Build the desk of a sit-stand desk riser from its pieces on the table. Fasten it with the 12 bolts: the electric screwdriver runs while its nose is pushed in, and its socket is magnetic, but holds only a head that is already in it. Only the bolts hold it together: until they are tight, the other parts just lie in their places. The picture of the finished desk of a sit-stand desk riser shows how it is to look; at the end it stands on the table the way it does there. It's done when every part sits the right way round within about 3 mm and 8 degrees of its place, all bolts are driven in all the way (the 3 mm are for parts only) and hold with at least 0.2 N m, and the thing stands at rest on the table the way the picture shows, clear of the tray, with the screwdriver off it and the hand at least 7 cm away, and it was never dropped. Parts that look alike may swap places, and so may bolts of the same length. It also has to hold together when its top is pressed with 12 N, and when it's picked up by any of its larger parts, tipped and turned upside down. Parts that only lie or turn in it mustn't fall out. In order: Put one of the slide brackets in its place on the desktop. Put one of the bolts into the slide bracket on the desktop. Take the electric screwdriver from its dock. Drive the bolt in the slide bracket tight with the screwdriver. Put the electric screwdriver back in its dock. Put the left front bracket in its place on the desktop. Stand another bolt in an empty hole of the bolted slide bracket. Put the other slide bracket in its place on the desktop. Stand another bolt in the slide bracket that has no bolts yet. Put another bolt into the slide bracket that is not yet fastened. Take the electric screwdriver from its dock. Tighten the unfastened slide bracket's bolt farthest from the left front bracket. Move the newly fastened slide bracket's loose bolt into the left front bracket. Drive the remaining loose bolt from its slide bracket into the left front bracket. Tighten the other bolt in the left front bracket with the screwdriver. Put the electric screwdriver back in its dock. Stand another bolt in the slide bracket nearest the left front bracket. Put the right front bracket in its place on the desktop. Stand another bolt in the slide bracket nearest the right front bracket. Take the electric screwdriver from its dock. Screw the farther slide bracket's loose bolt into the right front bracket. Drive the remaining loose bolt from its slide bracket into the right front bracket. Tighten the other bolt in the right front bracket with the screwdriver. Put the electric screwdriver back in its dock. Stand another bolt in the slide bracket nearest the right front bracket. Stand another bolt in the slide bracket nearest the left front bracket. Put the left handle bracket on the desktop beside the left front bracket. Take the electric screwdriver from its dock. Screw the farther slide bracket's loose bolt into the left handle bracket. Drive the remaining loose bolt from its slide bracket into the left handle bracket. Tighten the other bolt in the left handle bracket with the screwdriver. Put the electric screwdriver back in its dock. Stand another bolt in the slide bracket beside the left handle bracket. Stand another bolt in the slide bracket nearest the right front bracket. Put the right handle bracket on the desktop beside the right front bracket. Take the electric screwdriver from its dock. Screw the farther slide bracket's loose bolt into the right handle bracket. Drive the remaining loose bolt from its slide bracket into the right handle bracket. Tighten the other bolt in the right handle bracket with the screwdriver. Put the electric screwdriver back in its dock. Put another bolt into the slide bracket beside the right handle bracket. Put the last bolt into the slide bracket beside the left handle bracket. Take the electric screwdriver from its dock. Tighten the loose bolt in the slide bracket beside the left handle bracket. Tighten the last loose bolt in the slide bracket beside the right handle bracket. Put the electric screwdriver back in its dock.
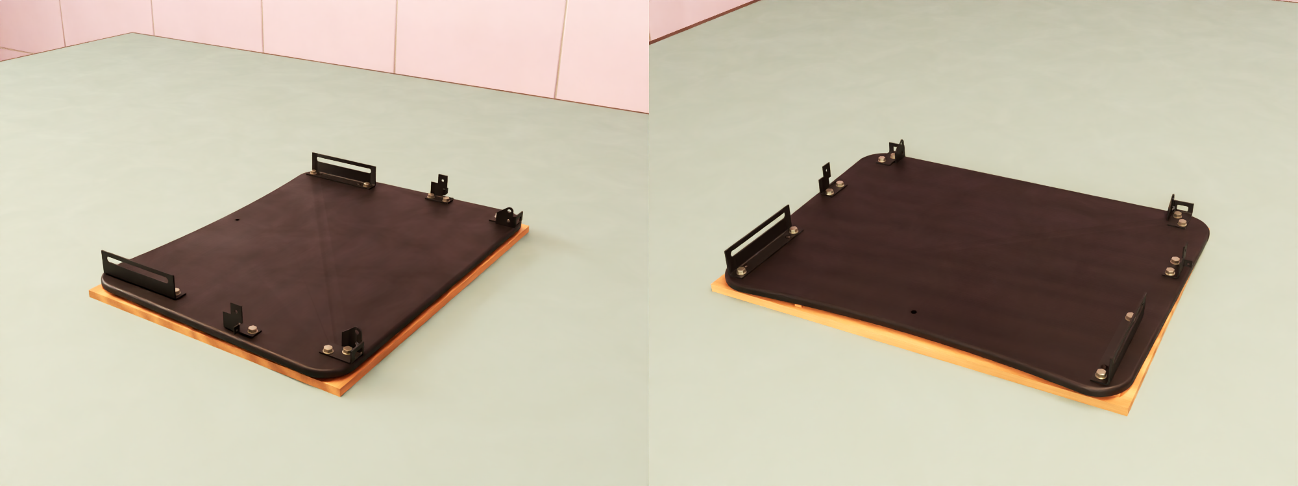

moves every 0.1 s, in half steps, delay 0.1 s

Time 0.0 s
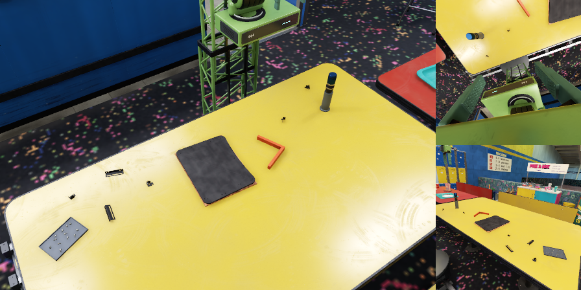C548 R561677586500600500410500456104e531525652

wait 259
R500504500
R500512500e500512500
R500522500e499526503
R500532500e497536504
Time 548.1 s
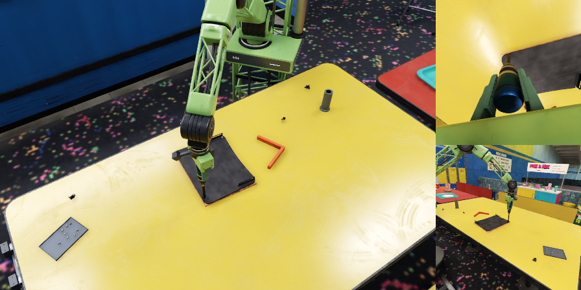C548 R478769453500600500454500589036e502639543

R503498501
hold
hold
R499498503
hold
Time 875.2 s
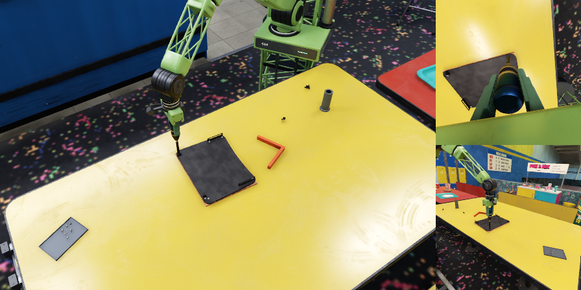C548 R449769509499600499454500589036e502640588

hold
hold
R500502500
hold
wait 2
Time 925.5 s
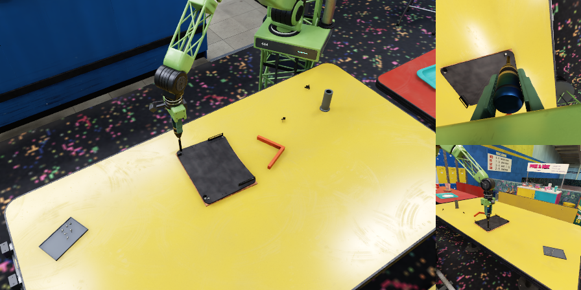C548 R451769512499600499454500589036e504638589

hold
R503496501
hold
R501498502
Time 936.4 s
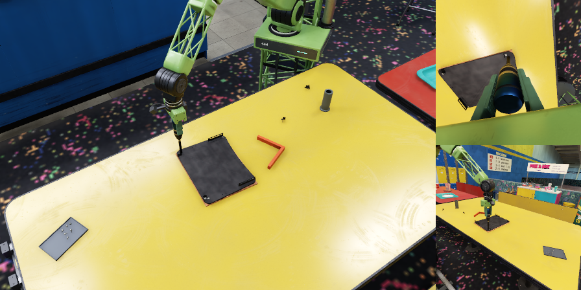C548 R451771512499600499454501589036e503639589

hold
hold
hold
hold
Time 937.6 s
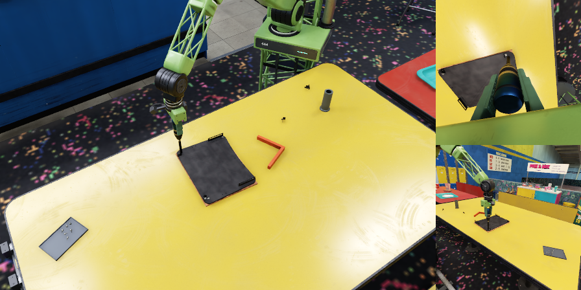C548 R451771512499600499454501589036e503639589

hold
hold
hold
hold
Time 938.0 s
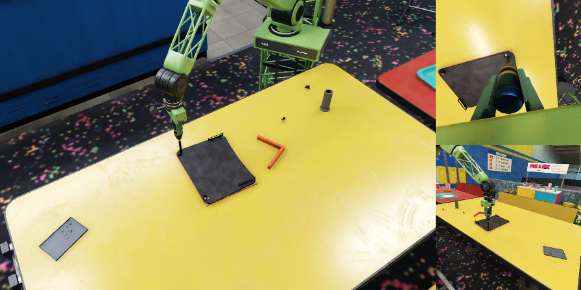C548 R451771512499600499454501589036e503639589

hold
hold
hold
hold
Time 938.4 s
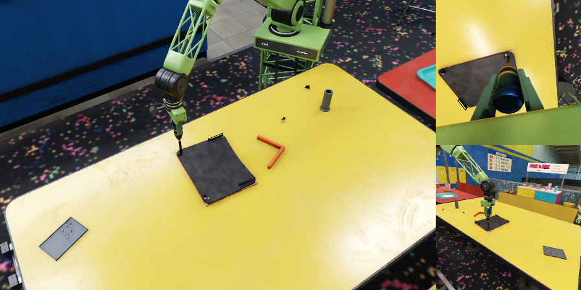C548 R451771512499600499454501589036e503639589

hold
hold
hold
hold
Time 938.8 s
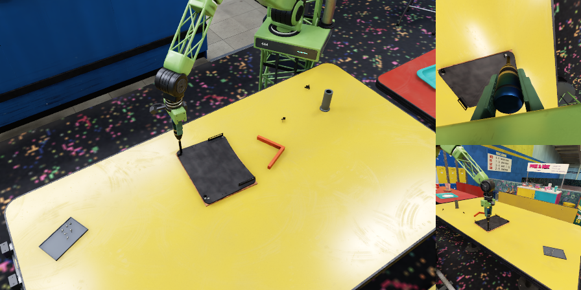C548 R451771512499600499454501589036e503639589

hold
hold
hold
hold
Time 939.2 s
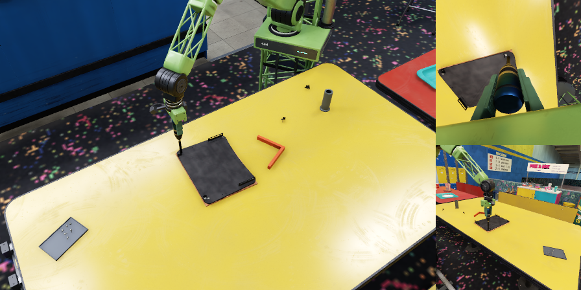C548 R451771512499600499454501589036e503639589

hold
R498504501
hold
R497504499
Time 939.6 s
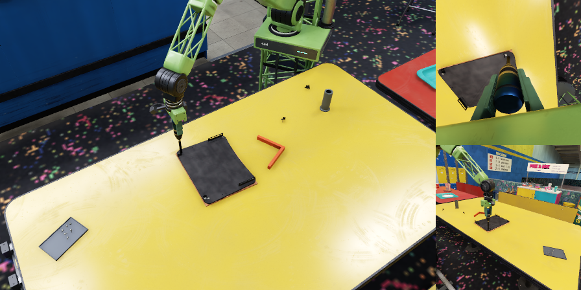C548 R451771512499600499454501589036e503639589

R497504499
R495504498500500500500
R492504497501500497500
R491504495
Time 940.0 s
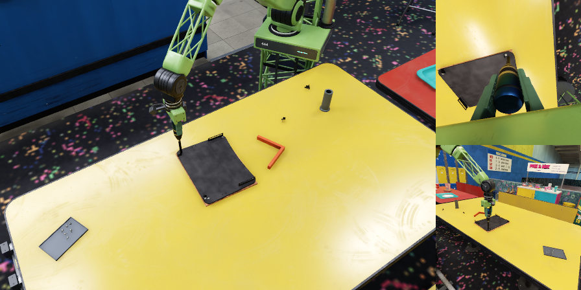C548 R451771512500600499453501589036e502639589

R491504495502500499500
R488502494501500497500
R486504493500502496500
R486504493501502497500
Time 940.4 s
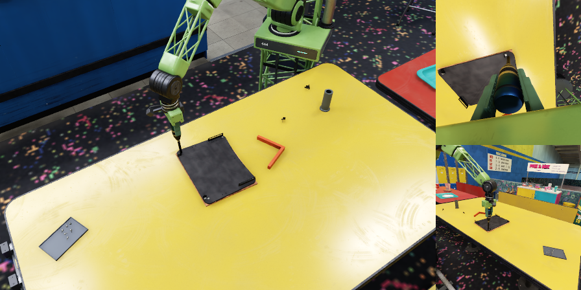C548 R449771511505600501453501588036e500642587

R486504493502500499500
R486504493501500497500
R485506492500500496500
R485506492503500496500
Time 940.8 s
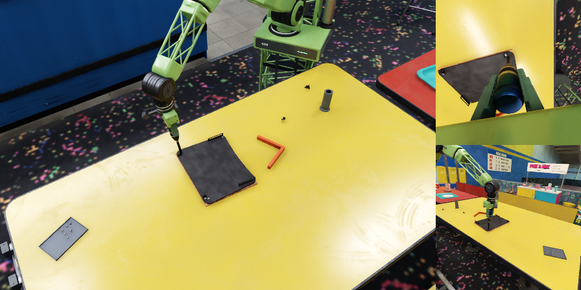C548 R447771510511599504454501589036e497647586

R485506492503500496500
R486506493501500497500
R486506493501500497500
R485506492503500496500
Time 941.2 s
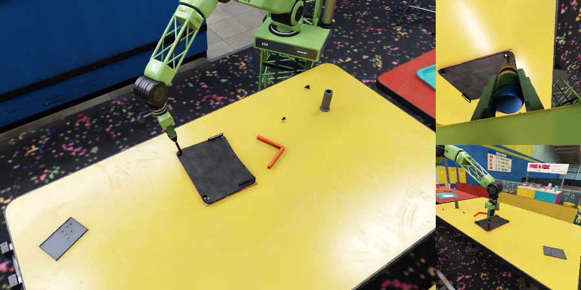C548 R445772509518598508454501589035e493653584

R485506492504500494500
R486506493502500495500
R488506494501500497500
R488506494503500496500
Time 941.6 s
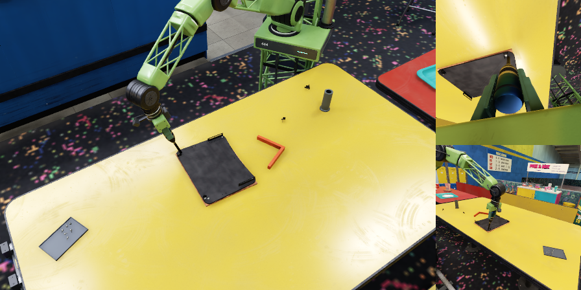C548 R443772507525596512454501589036e489660582

R491506495503500496500
R491506495501500497500
R494506496501500497500
R494506496501500497500
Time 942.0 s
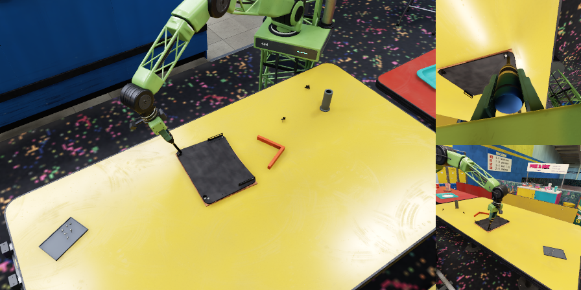C548 R441773507530594514454501589036e486666580

R496506497501500497500
R497504499502500499500
R499504498502500499500
hold
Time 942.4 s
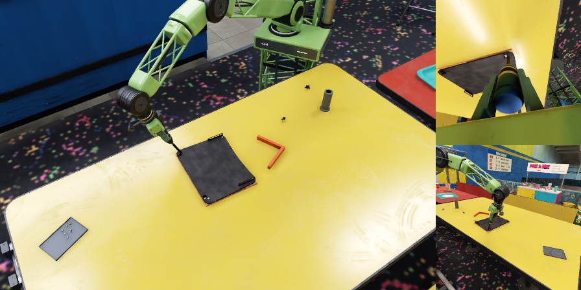C548 R440773506533593516454501589036e484670579

hold
R501502502
R501500502
R500498500
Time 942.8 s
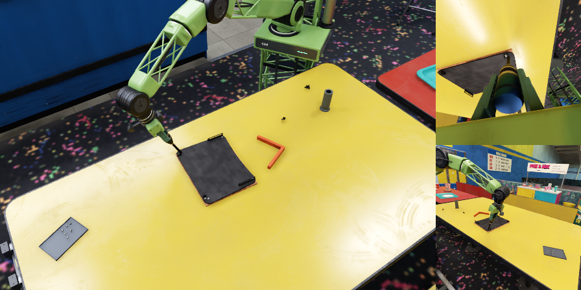C548 R440773506533593516454501589036e484670579

R500496500
R498492501
R497488504
R494488505
